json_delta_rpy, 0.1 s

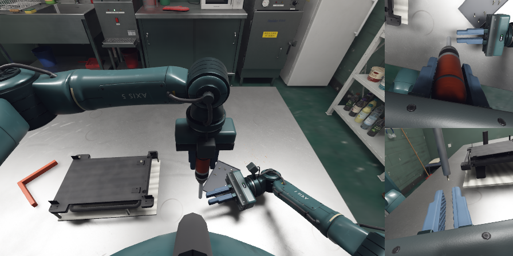R 370 -57 838, -28 96 -1, 96 28 3, 12. L 362 -23 1032, 0 0 -100, 3 -100 0, 34. Base. Head 0 44. Camera 111 0 1387, 72 0 -69, 0 -100 0

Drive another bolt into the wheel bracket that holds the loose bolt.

{"right": {"position": {"x": 13.4, "y": 2.2, "z": 12.3}, "rotation": {"roll": -1.4, "pitch": -4.4, "yaw": 3.4}}, "left": {"position": {"x": 7.0, "y": 18.1, "z": 6.7}, "grip": 0.22}}
